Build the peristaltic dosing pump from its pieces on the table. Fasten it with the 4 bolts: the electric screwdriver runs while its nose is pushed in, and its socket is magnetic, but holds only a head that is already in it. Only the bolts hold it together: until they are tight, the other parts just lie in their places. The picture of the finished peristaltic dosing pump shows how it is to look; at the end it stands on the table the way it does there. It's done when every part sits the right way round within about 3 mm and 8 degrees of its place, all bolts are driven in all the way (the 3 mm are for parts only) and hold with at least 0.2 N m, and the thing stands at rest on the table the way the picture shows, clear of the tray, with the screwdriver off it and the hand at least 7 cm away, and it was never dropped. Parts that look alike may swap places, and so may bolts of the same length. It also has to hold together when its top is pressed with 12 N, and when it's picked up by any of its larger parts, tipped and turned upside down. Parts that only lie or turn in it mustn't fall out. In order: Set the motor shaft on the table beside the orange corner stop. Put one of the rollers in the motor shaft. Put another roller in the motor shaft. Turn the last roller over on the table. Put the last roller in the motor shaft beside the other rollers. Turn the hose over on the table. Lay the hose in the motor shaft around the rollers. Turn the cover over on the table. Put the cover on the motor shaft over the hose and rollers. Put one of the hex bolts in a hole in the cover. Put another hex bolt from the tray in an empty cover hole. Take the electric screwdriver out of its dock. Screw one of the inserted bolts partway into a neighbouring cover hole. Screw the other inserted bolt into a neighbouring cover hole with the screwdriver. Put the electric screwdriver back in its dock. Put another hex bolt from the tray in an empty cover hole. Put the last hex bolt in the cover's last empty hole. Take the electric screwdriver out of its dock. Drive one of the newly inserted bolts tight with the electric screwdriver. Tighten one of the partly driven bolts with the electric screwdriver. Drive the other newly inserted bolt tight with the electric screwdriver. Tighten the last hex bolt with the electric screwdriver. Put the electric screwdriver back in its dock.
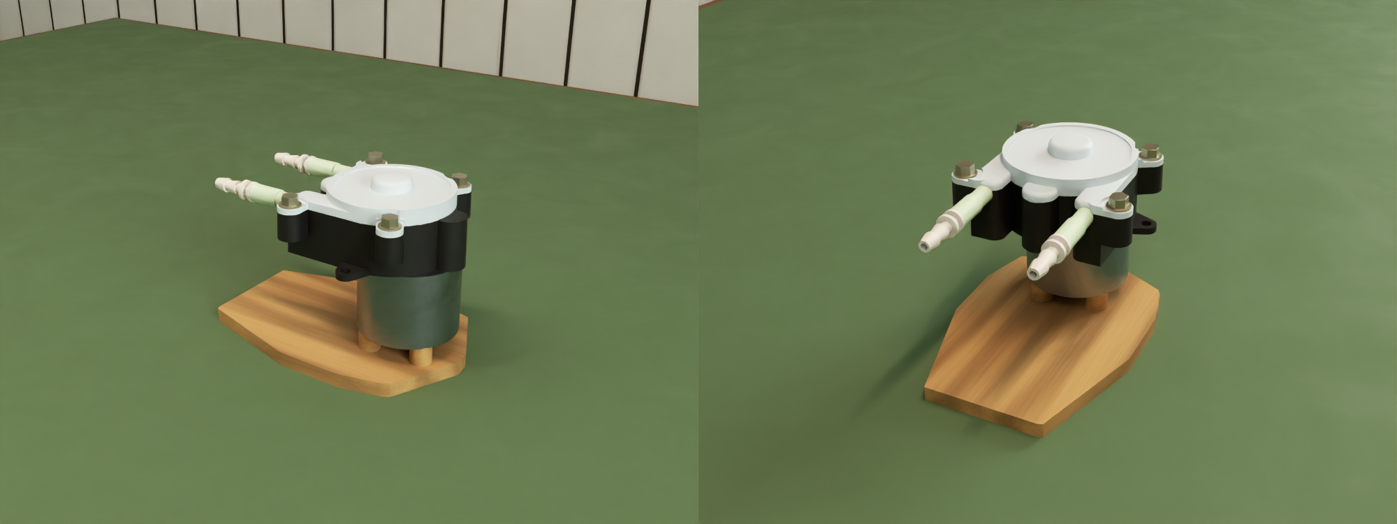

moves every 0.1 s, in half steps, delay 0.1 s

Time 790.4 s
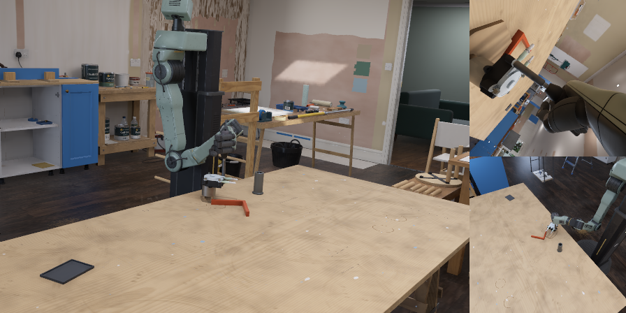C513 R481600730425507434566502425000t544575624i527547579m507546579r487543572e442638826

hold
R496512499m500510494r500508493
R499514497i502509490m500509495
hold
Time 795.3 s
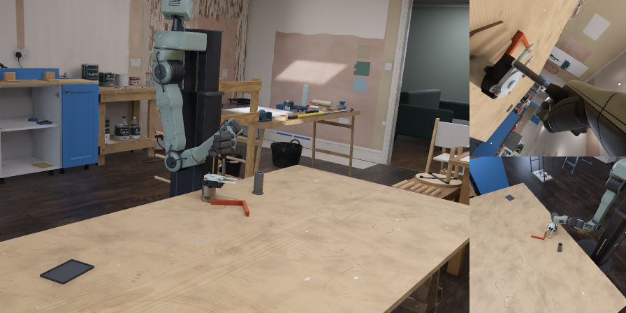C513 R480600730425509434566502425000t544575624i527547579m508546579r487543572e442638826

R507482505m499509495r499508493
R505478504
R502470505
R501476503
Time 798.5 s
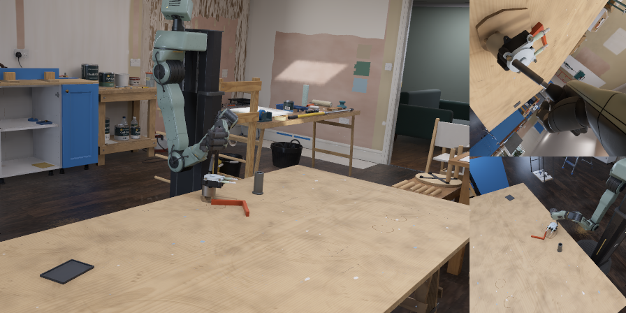C513 R473594726424505435564527428000t544575624i527547579m507546579r487543572e446636821

Rm500509494
Rr499508493
hold
Ri501509490
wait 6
R501504498502500501500
R503510497499500502500r499508492
R503510497
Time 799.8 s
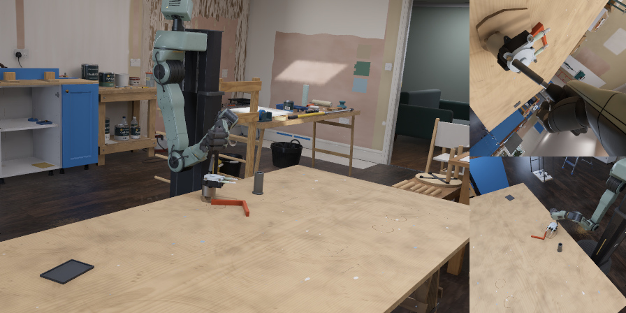C513 R473595726424505435564527428000t544575624i527547579m507546579r487543572e446636821

R502506501
R500504500
R498502499
R496502500
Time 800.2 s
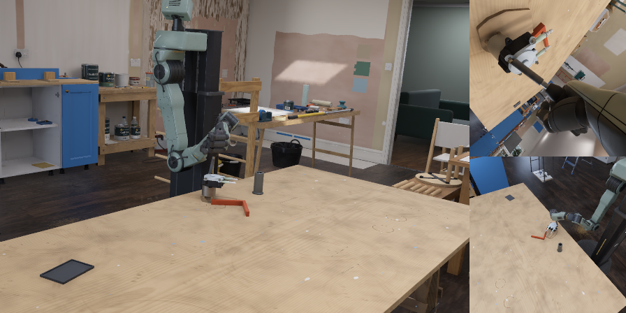C513 R473596725424504435563527427000t544575624i527547579m507546579r487543572e445637821

Rm500510495
R497502503
hold
R498502506
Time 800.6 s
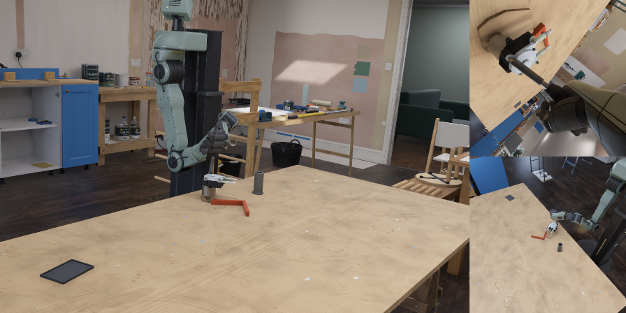C513 R473596726424505435563527428000t544575624i527547579m507546579r487543572e445637821

R496502505
R496502505
R496502505500498500500r500509493
R493502508497498497500
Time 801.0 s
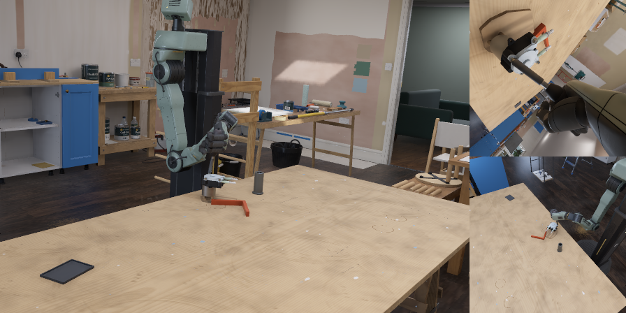C513 R472596726424505435564526427000t544575624i527547579m507546579r487543572e444637822

R489500513492498493500
R488498515488498491500
R488498515488500491500
R490500515490500492500
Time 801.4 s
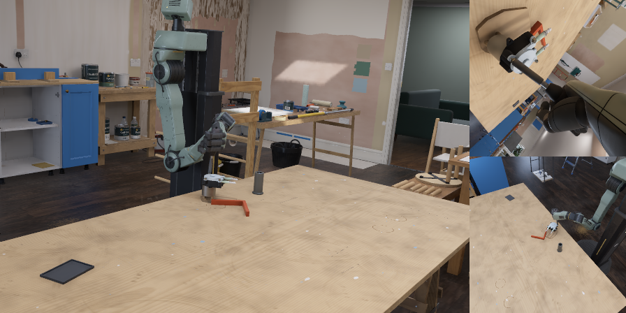C513 R470596728425505435565518426000t544575624i527547579m507546579r487543572e440638825

R490500515490498492500
R488500515488498491500r499509494
R488498515490500492500
R495498509495498496500
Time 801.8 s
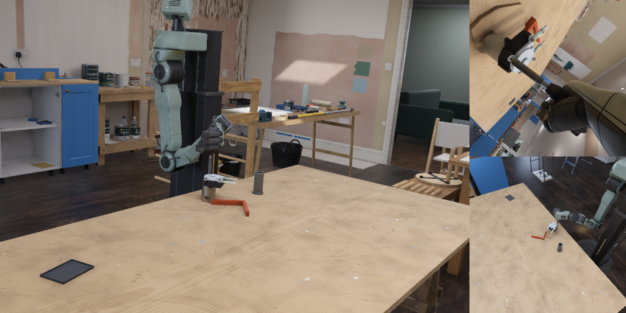C513 R468596731425505434566506425000t544575624i527547579m507546579r487543572e435639829

hold
Rr498508493
R497498501503500499500
hold
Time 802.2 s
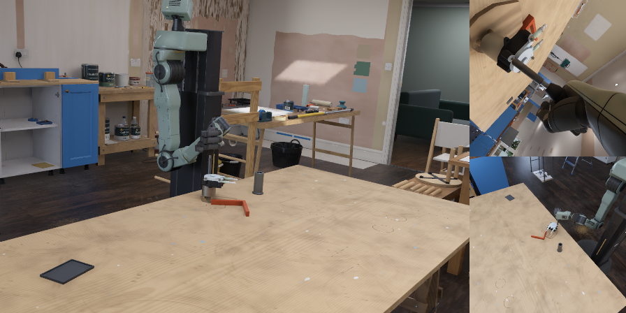C513 R467596732425504434566502425000t544575624i527547579m507546579r487543572e433639831

hold
R499496502
Rm499509494
hold
Rr499508493
hold
hold
hold
Rr500509493
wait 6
Rm500510495
hold
hold
R499500502r499508493
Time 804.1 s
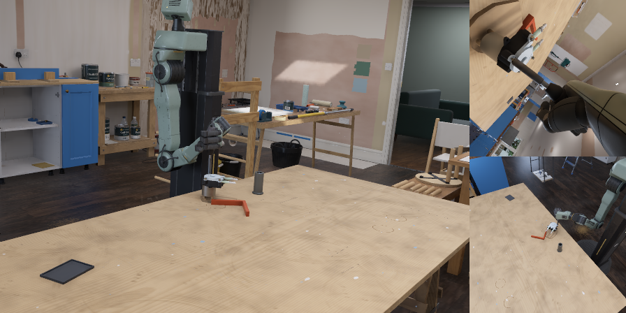C513 R467596732425504434566502425000t544575624i527547579m507546579r487543572e433639831

R498506499
R498510499
R498514499
R499512497
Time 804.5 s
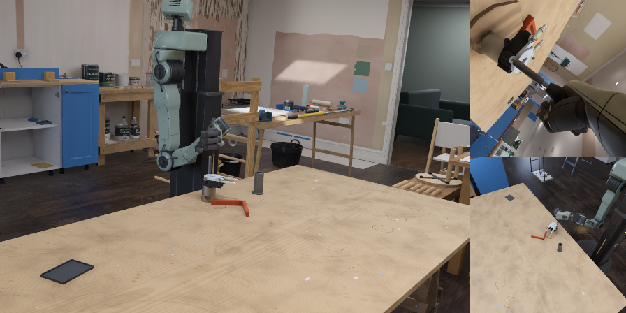C513 R467597732425505434566501425000t544575624i527547579m507546579r487543572e432639831

R499510497i500509490
R498510499
R498510499
R500512500
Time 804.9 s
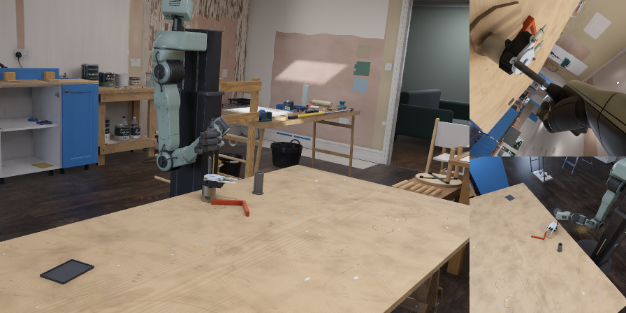C513 R467598732425506434566501425000t544575624i526547579m507546579r487543572e432639831

R500512500
hold
R500512500m500509494
Ri501508490
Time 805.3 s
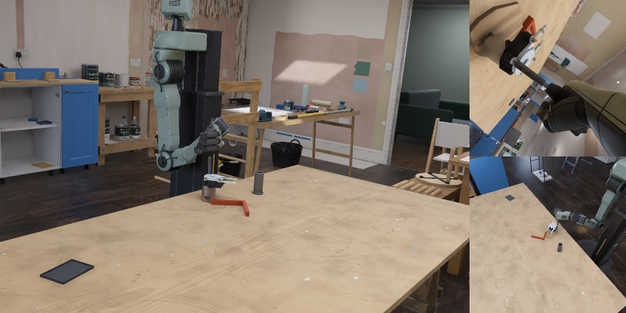C513 R466599732425507434566501425000t544575624i526547579m507546579r487543572e432639831

R502512501
R502514501
hold
hold
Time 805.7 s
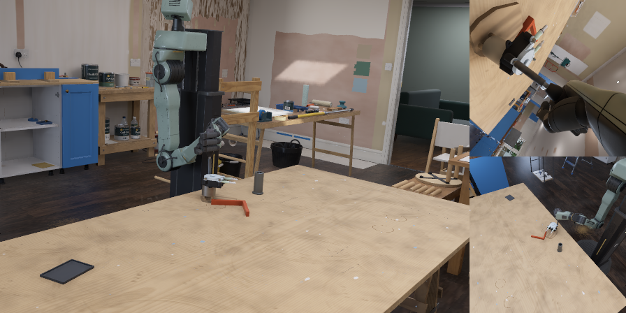C513 R466599732425507434566501425000t544575624i527547579m507546579r487543572e432639831

hold
hold
hold
R502514501
